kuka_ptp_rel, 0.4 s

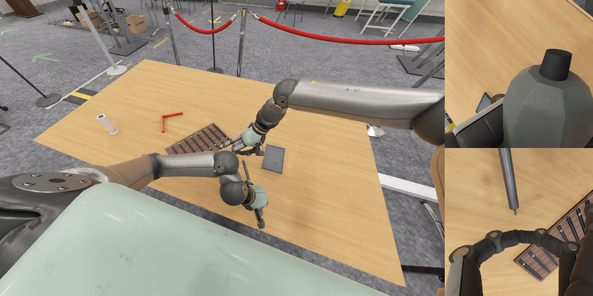R joints 97 11 -108 90 -58 23 55, 471 70 104, -23 29 -93, -42 83 36, 0, tips 0 -7 128, 23 86 141, 0 4 129, -23 91 138. L joints 34 23 -66 130 -79 -59 103, 332 -70 44, 30 -49 -82, -40 71 -57, 0, tips 0 4 140, 23 33 49, 0 18 74, -23 33 49. Torso joints 686. Base. Head 20 55. Camera 122 25 642, 54 20 -82, 35 -94 0

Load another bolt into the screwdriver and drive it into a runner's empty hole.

R: PTP_REL {A1 3.89, A2 -1.80, A3 -0.83, A4 -6.39, A5 -4.01, A6 4.93, A7 -2.72}
R: GRIP(4.5)
R: SET_thumb({thumb_x 0.0, thumb_y -6.7, thumb_z 1.8})
R: SET_index({index_x 0.0, index_y 16.6, index_z -11.8})
R: SET_middle({middle_x 0.0, middle_y 7.7, middle_z 1.8})
R: SET_ring({ring_x 0.0, ring_y 3.6, ring_z -2.7})
L: PTP_REL {A1 0.18, A2 0.03, A3 -0.04, A4 0.07, A5 0.02, A6 0.14, A7 0.17}
